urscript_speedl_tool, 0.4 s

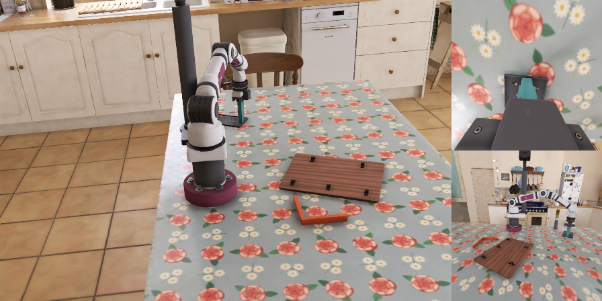R 13 804 1836, -1 100 1, -42 1 -91, 0. Camera 819, -3 46 89, 100 7 0

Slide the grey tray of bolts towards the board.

speedl(in_tool([0.017, 0.004, -0.002, 0.00, 0.00, 0.00]), a=5)
rq_move(255)
